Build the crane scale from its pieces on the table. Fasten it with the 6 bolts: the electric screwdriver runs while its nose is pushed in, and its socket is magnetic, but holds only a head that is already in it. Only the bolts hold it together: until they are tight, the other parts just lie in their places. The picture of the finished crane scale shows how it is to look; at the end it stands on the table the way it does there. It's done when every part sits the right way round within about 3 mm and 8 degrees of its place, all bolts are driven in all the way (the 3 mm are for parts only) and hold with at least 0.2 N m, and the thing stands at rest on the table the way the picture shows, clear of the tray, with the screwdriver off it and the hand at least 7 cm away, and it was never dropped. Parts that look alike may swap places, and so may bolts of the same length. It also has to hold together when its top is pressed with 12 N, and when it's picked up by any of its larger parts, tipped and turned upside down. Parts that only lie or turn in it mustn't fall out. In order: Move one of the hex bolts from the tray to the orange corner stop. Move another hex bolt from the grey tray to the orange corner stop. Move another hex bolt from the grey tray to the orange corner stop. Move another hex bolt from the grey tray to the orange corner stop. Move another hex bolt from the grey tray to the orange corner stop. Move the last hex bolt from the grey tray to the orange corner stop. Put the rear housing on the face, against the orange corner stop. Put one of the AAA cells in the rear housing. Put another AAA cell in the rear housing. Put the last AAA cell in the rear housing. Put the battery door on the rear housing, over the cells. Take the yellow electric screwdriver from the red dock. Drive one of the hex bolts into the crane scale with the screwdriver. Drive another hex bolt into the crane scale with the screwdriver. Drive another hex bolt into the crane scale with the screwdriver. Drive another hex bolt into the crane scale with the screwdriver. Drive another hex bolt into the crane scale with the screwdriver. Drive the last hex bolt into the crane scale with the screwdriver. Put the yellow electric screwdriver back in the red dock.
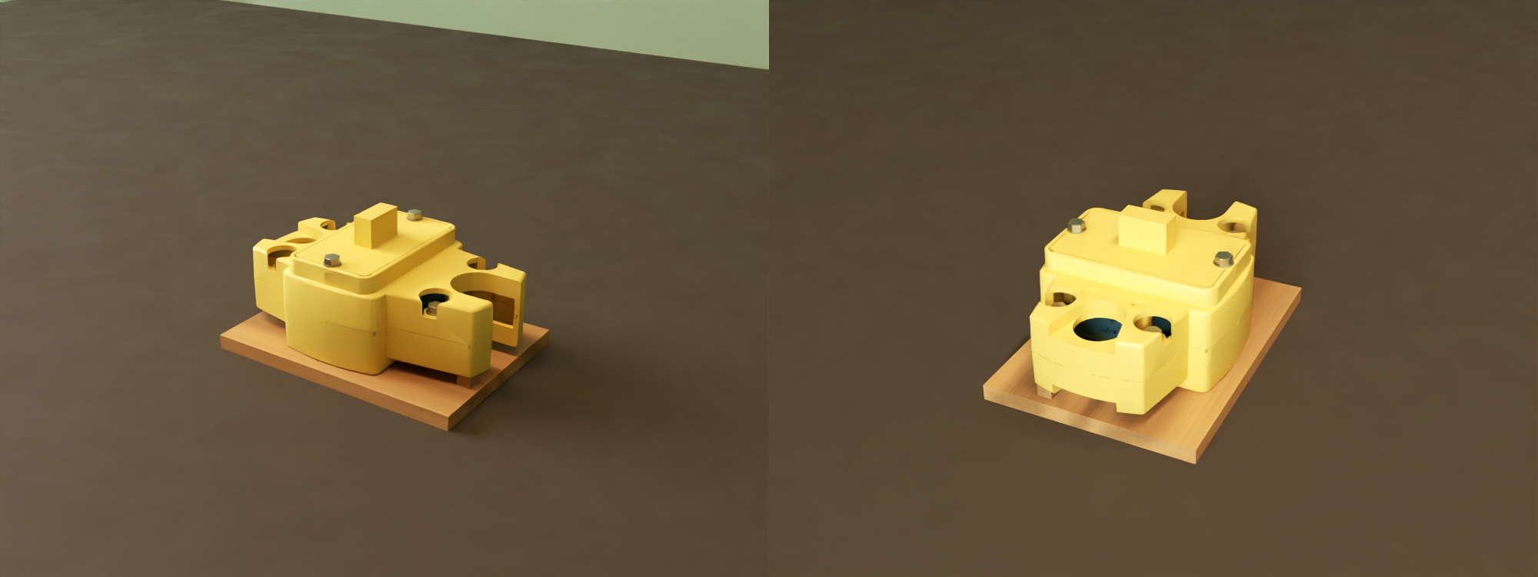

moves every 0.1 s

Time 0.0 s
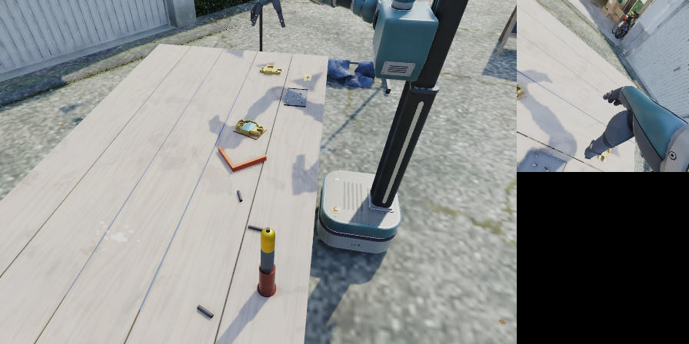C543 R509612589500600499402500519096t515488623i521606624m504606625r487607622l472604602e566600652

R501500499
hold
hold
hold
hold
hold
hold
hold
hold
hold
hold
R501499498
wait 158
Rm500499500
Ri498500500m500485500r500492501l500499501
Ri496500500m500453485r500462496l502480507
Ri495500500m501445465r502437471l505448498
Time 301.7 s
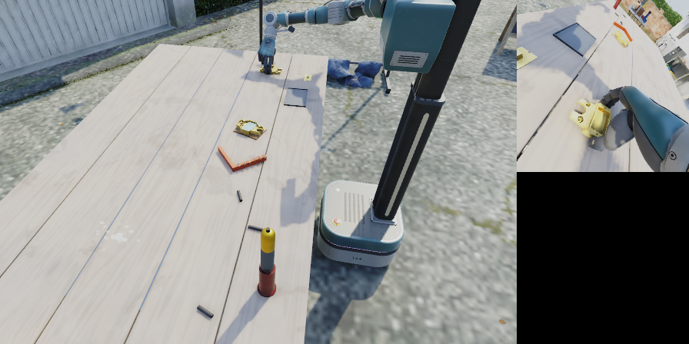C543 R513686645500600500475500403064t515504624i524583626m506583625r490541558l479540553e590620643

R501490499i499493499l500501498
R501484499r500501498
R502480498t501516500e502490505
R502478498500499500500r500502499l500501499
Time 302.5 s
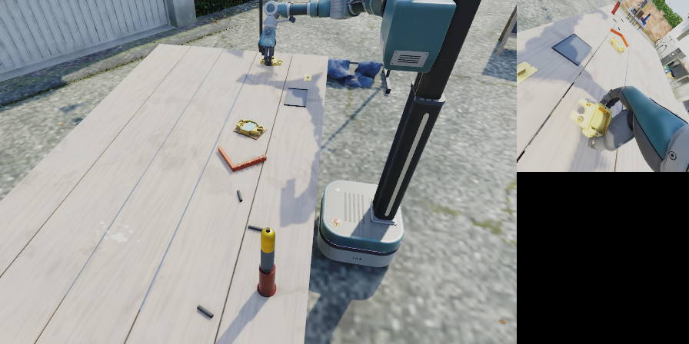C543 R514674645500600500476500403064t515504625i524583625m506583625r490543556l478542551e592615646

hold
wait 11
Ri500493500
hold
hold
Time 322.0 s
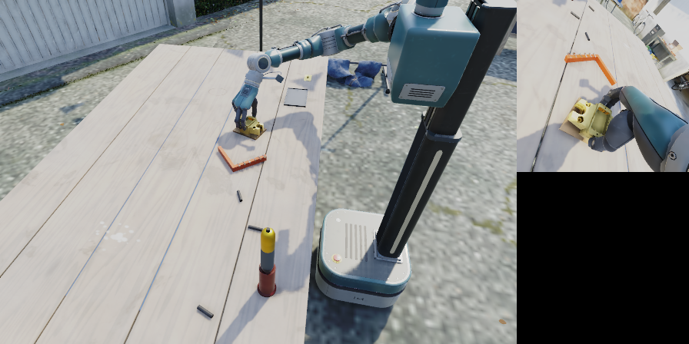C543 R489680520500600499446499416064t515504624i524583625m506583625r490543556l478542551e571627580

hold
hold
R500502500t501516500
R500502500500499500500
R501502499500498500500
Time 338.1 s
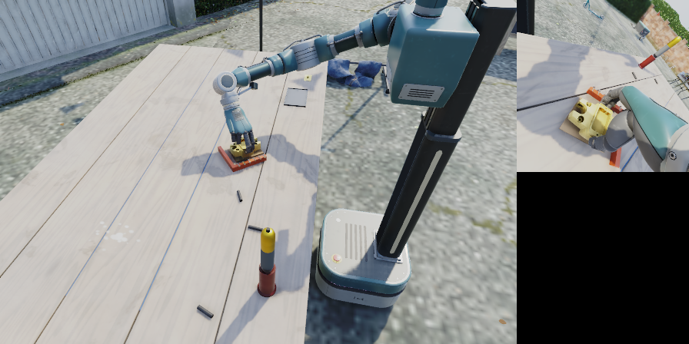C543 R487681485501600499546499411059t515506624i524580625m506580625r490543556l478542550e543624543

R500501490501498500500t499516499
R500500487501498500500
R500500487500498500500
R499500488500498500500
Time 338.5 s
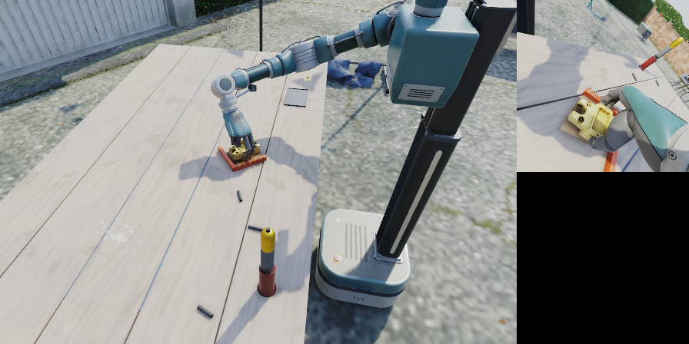C543 R486681481501600500549499413059t514506624i524580625m507580625r490543556l478542550e541623539

R499500490
R499501492t500517499
R499501495t501516499m499494498
R500501495
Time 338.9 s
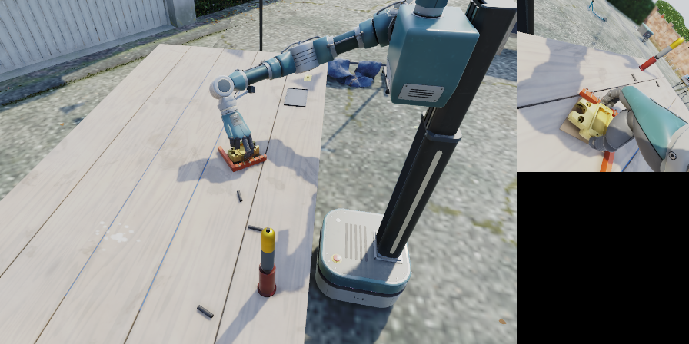C543 R486681479501600500550499413059t515506624i524580625m506580625r490543556l478542550e540623536

hold
Rm500494499
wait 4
Rt500508500i500497500m500497500
Rt499500500i500499500m500499500
Rt500499500i500501500m500501500
Rt500499500i500502500m500502500
Rt500499500i500503500m500503500
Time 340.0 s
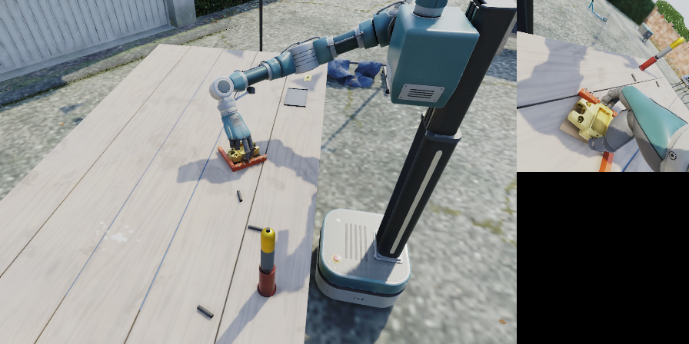C543 R486681478501600500550499413063t515503624i524581625m506581625r490543556l478542550e540623535

Rt500498500i500503500m500503500
Rt500493500i500511500m500510500r500498504l500499503
Rt500490500i499513500m500513500r500499505l501497505
Rt500494500m500511500r500499505l501497506
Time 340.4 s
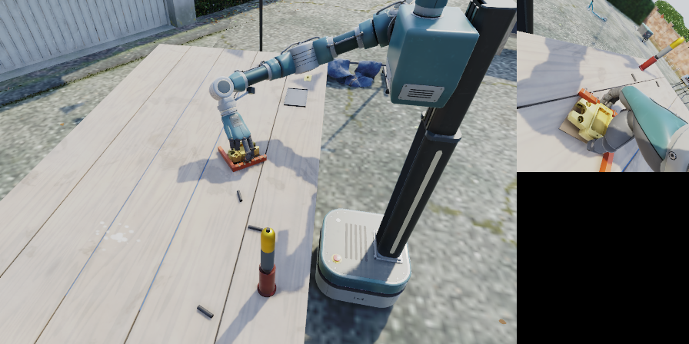C543 R486681478501600500550499413079t515497624i524591625m506591625r490542559l479541553e540623535

Rt500500501r500499506l500499505
Rl500500504
Rt500503500r500499504
R500498499
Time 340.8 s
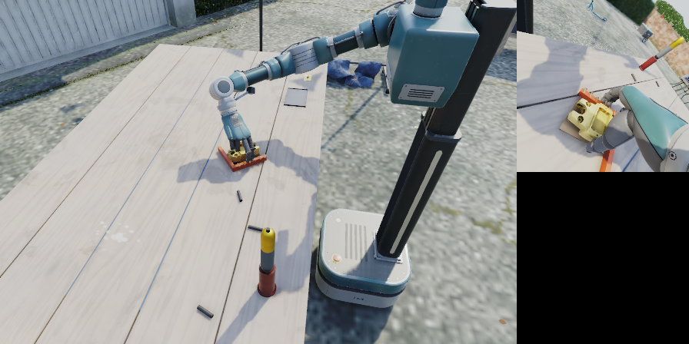C543 R486681478501600500550499413084t515497625i523596625m506596625r490541565l479539559e540623535

R500495499l500500501
R500489499
R501483499
R501479499
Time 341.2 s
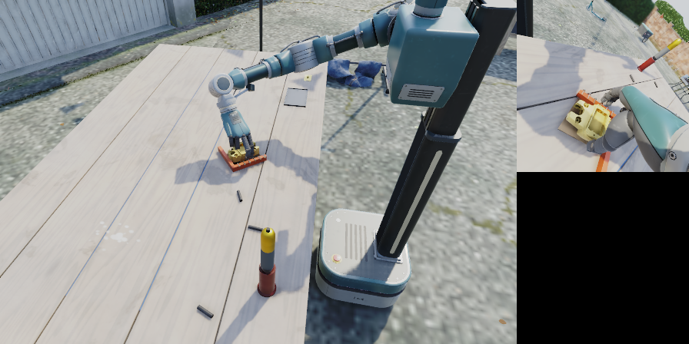C543 R485677478501600500550499413083t515498624i523596625m506596625r490540566l479539560e540622536

R502479499e497490506
R501482500
R501487500
R501492499
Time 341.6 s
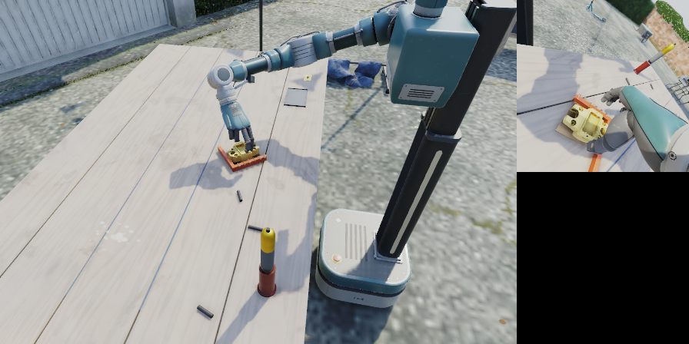C543 R485670478501600500550499413083t515498624i523596625m506596625r490540566l479539560e539619539

R501496498
hold
hold
hold
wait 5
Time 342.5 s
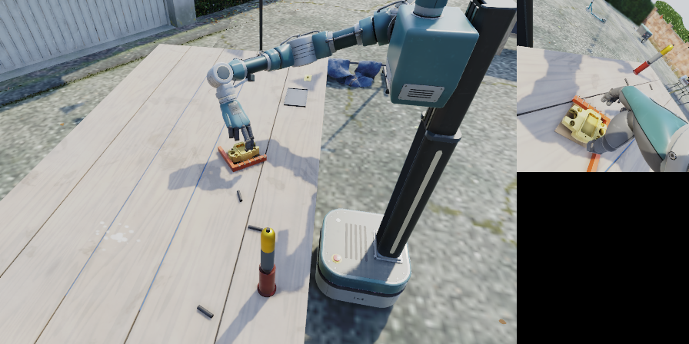C543 R485669478501600500550499413083t515498624i523596625m506596625r490540566l479539560e539618539

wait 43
Ri500501500
Rt500498500i499502500m500493499
Rt500495500i496505500m499469490
Rt500493499i494507499m499456472
Rt500493499i493507498m500459459
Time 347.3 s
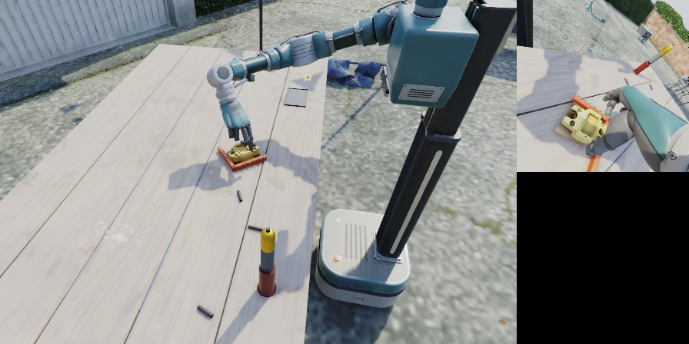C543 R485669478501600500550499413073t515492624i520602625m507558606r490540566l479539560e539618539

Rt500495499i496504499m499478462
Ri496503499
Rm501498491
Rm501499496
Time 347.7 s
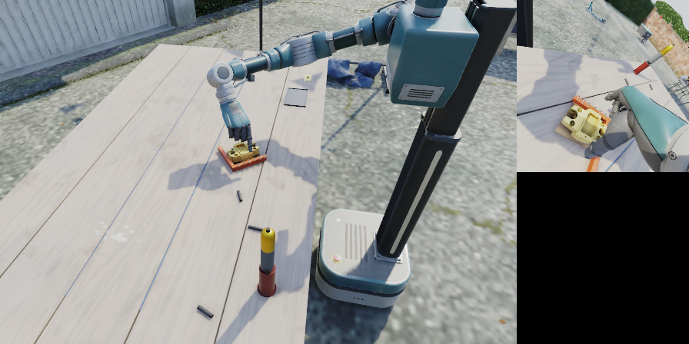C543 R485669478501600500550499413072t515488623i516606624m506544576r490540566l479539560e539618539

hold
Rt500510501i500496501
R501497500t500515501i500490501
R501494500t500515498i500489501
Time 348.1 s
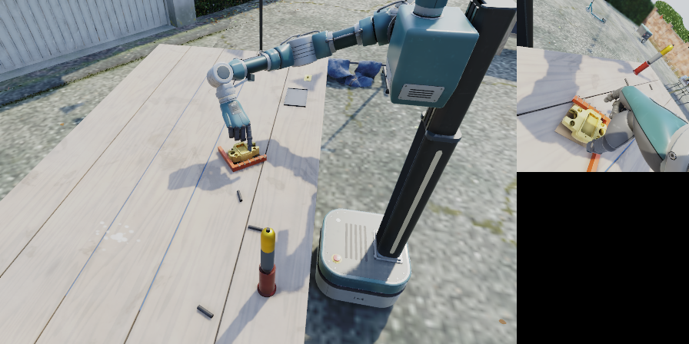C543 R485669478501600500550499413056t515499624i516598625m506543574r490540566l479539560e539618539

R501491500t500512493i500487497
R501491499t500512485i499487489
R501491499t501510485i501486483
R501494499t501510489i501489486
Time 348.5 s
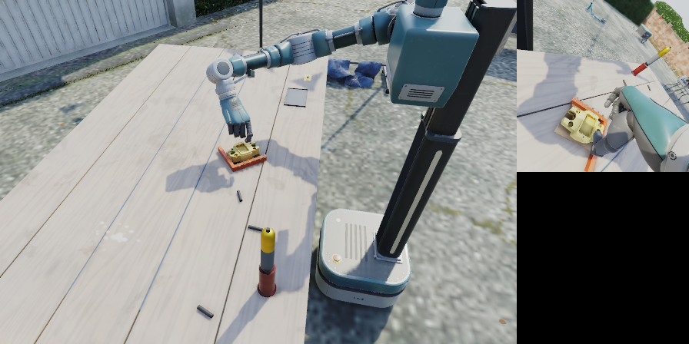C543 R485665478501600500550499413032t516514609i516579612m506543574r490540566l479539560e539617539

Rt501512495i501490493
R501499499i501490498
Rt501509500i501492500
Rt500499499i500499499m500500499l500500499
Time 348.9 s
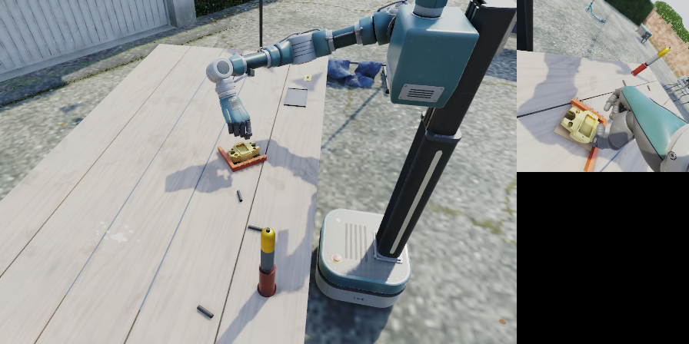C543 R485665478501600500550499413015t517526607i517568608m506543574r490540566l479539560e538617540

Rt500502499i500498499m500500497r500500498l500500498
Rt500504498i501495497r500500497l500500497 B498506500
Rt501506499i501493498m500500497l501500497 B496517500
Rt501506498i501494498m500500497r500500497 B492532500
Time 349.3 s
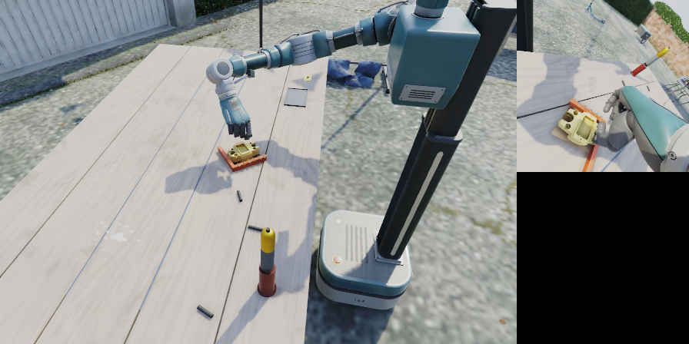C543 R486665475501600499549499413009t517530605i518564605m506543571r490540563l479539556e539617537

Rt501505499i501495500m500500497r500500497l501501498 B489544500
Rt500504499m500500497l500500498 B487554500
Rt500504500i500497500m500500497r500500497l500500498 B485560500
Rt500495503i499504503m500500506r500500505l500499504 B484564500
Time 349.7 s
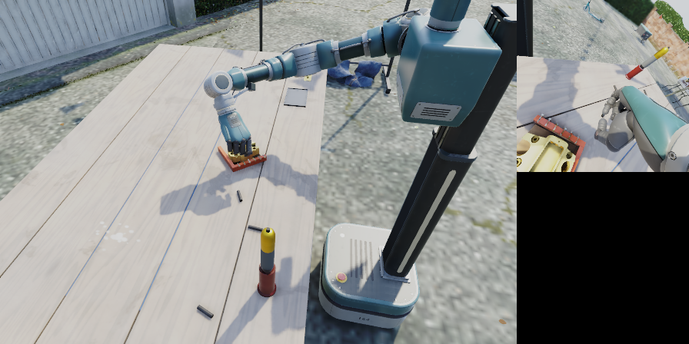C543 R486665452501600500550499413001t518535604i519559605m507543567r490540560l479539554e539617516

Rm500500506 B484565500
Rt500495502 B485564500
Rm500500502 B486560500
Rm500500501l499500501 B487553500
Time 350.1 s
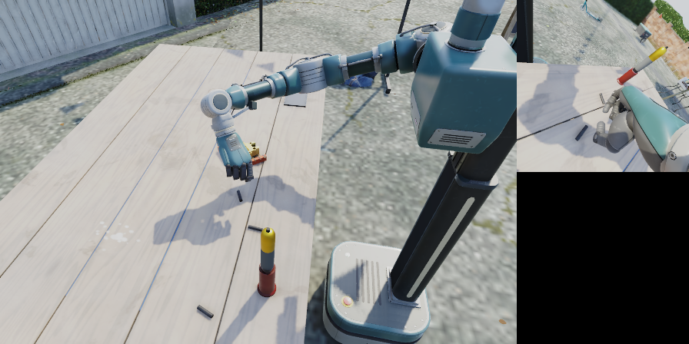C543 R487665426501600500550499413009t518530607i518564608m507543574r490540565l479539559e540617490

B489543500
B492532500
B495519500
hold
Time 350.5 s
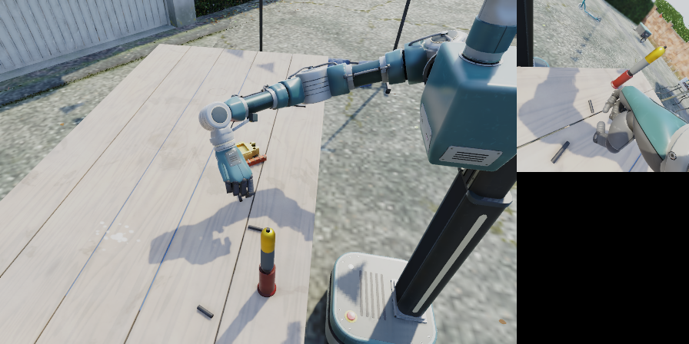C543 R488665413501600500550500413009t518530607i518564608m507543574r490540566l478539559e541617475

hold
hold
hold
hold
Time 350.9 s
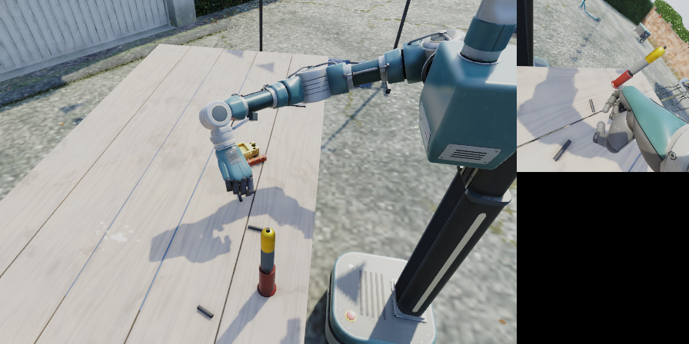C543 R488665414501600500550499413009t518530607i518564608m507543574r490540566l478539559e541617476

hold
hold
hold
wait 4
R501500500500501500500
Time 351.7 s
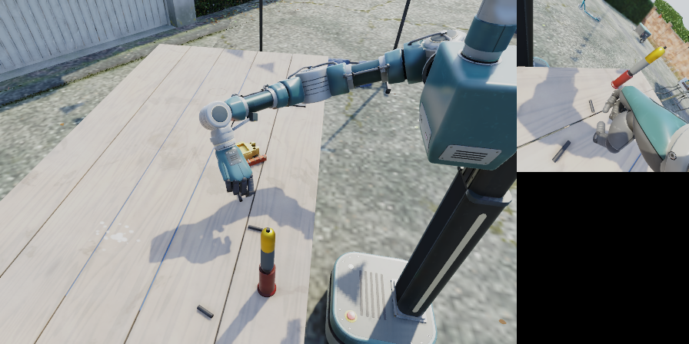C543 R488665414501600500550499413009t518530607i518564608m507543574r490540566l478539559e541617475

R501500501499503501500
R500500503499507502500
R500500506498512503500
R500501509498515504500
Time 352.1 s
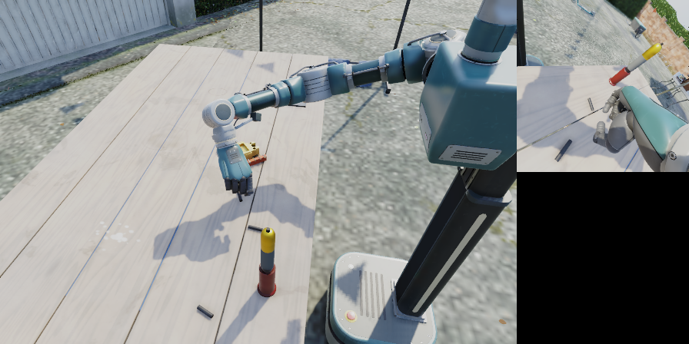C543 R488665415499600498541499409009t518530607i518564608m507543574r490540566l478539559e543619480

R501503510497517505500
R500503510497519506500
R500503510497519506500
R499502510498519506500
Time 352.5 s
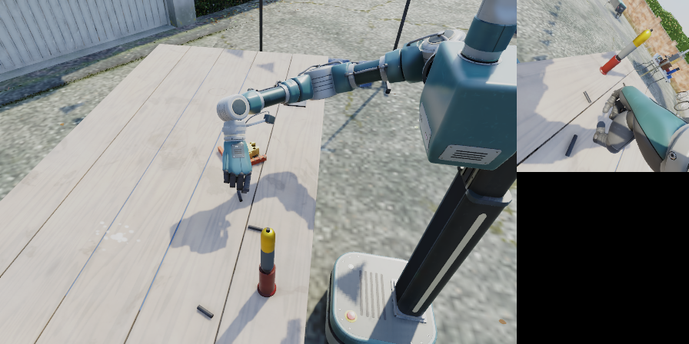C543 R487666420490599496517498402009t518530607i518564608m507543574r490540566l478539559e550624491

R499502509499519506500
R500502509499519506500
R500501510499519506500e516503522
R500501510499519506500
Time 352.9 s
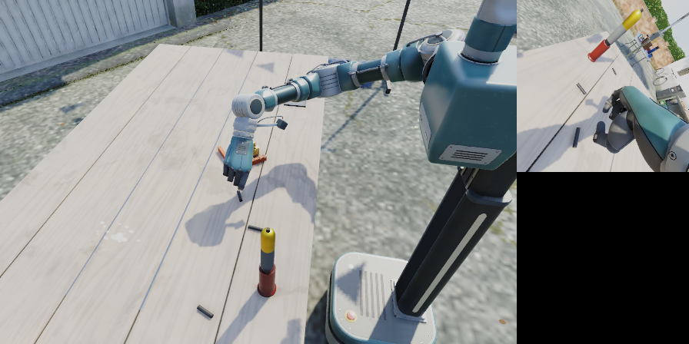C543 R486667424482598498491497400009t518530607i518564608m507543574r490540566l478539559e557626500

R500500510500519507500
R500500508501519507500
R500500508501519506500
R499500507501518506500
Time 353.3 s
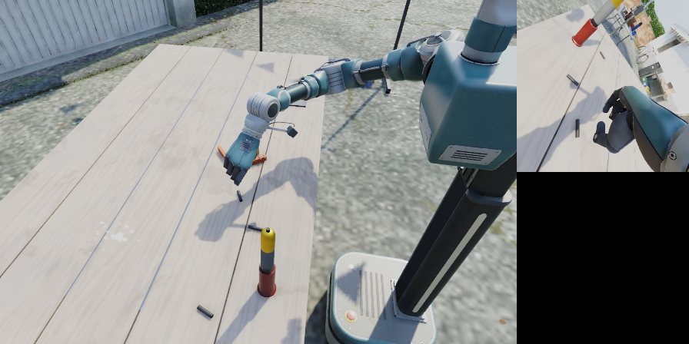C543 R485667428473596505465495406009t518530607i518564608m507543574r490540566l478539559e563628506

R498500507502518506500
R498500507502519506500
R499500508502519506500
R500500508503519506500
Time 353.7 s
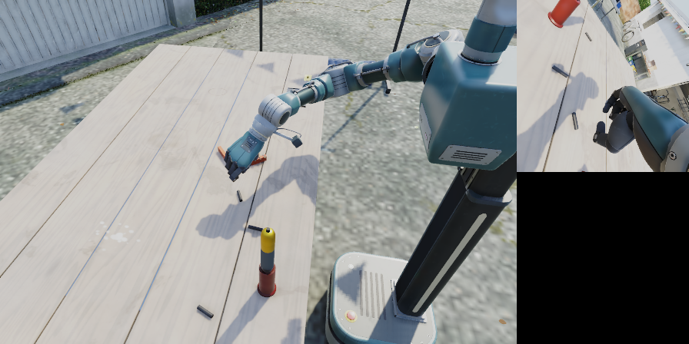C543 R484667432468594514443493418009t518530607i518564608m507543574r490540566l478539559e566631507

R499500508504519505500
R499501507504519505500
R499501508504519505500
R499500509505519505500
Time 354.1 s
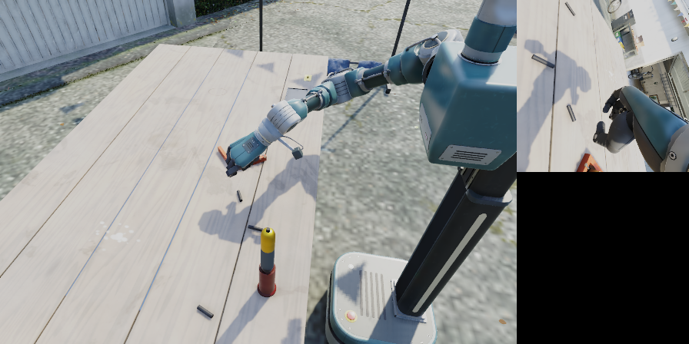C543 R484668437467590527424492436009t518530607i518564608m507543574r490540566l478539559e568636504

R498499509505519505500
R497500509505519504500
R497501508505519504500
R497503508506519503500
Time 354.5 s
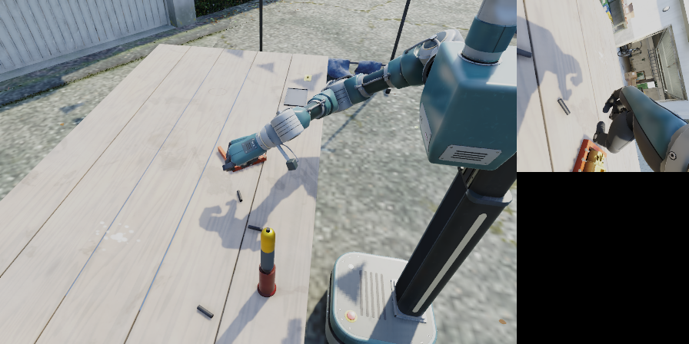C543 R482667441471586541410490457009t518530607i518564608m507543574r490540566l478539559e567640498

R498506507506519503500
R498509507506519503500e492504480
R498512507507519502500
R497513508507519502500
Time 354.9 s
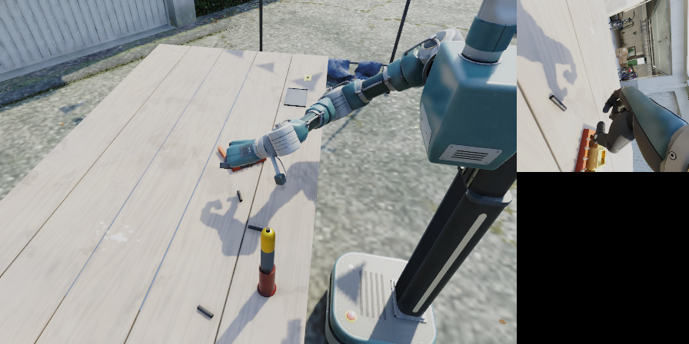C543 R482671445481582554402489482009t518530607i518564608m507543574r490540566l478539559e564643490

R496514507507519501500
R496514507506519501500
R497513507506518501500
R499514507506516501500
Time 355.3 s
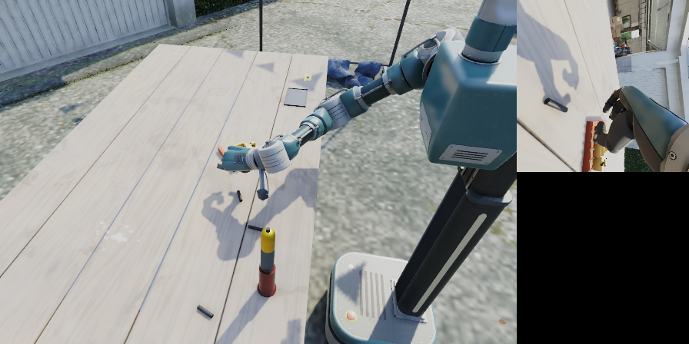C543 R481676449496577564401489507009t518530607i518564608m507543574r490540566l478539559e561645480

R499515506505513501500
R499514503503509500500
R500511501
R500507500501501500500
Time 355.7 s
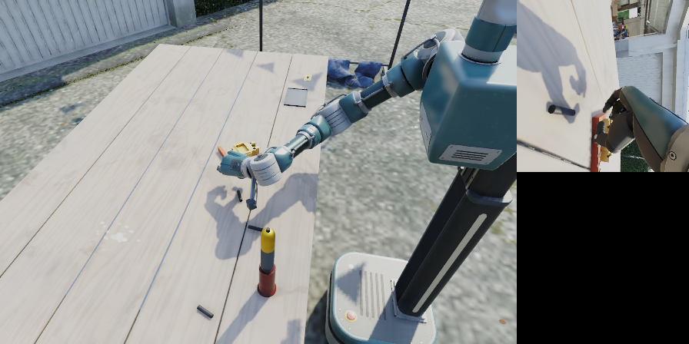C543 R480682451505574568403488520009t518530607i518564608m507543574r490540566l478539559e560645474

hold
hold
hold
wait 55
R501499498498499500500
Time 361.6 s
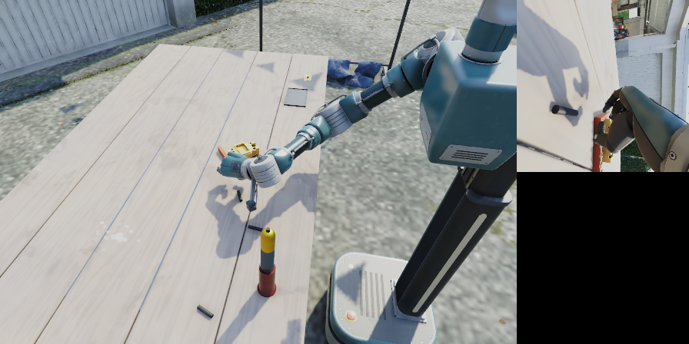C543 R480683451504573568403487520009t518530607i518564608m507543574r490540566l478539559e560646474

R502499497496498500500
R503498494492495500500
R504498491489492500500
R504498489487491500500
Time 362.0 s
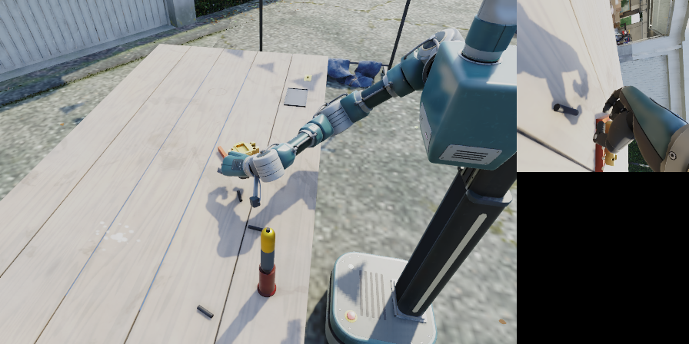C543 R481682449500580560402489515009t518530607i518564608m507543574r490540566l478539559e562647477

R504499489485490499500e509502517
R503498488484490499500
R503498488484489499500
R504498487485489498500
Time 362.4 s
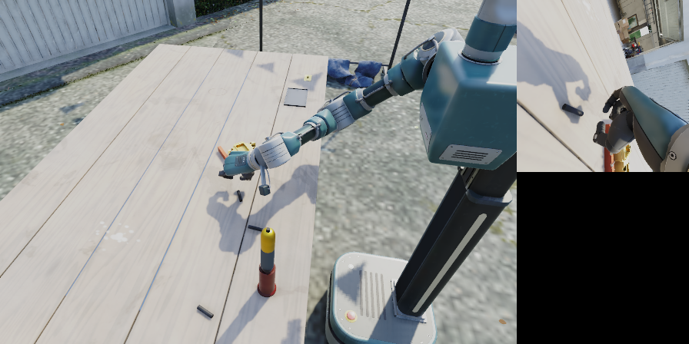C543 R482682444494591542400492503009t518530607i518564608m507543574r490540566l478539559e566648483

R504498488485490497500
R503498487485490496500
R502499488485490496500
R502499488485489495500
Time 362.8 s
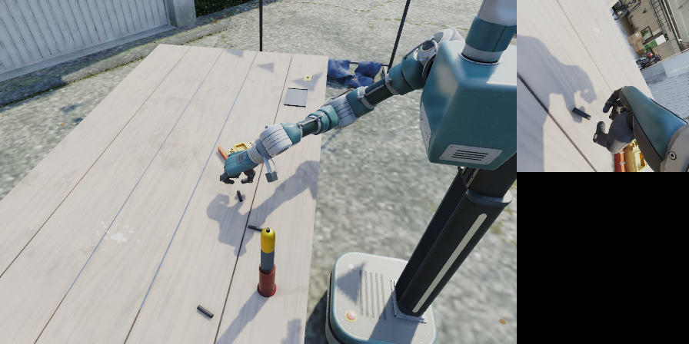C543 R483682438494597522401497489009t518530607i518564608m507543574r490540566l478539559e569648488

R502500489485490495500
R501501490487491496500
R501503491490493497500
R501503494494496497500
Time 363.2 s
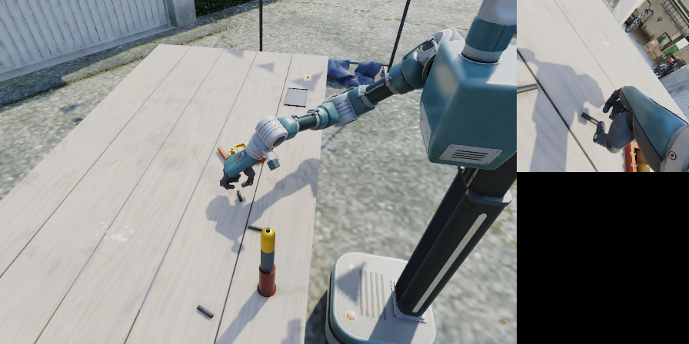C543 R483683434499600504403500477009t518530607i518564608m507543574r490540566l478539559e571648490

R501503496496498498500
hold
R501501499
hold
hold
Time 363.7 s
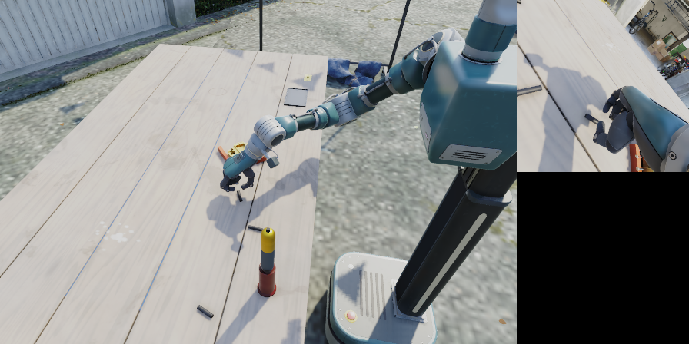C543 R483684433500600500403500475009t518530607i518564608m507543574r490540566l478539559e571648490

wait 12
R501500499
R501502498
R501504498
R501505497
R501505498
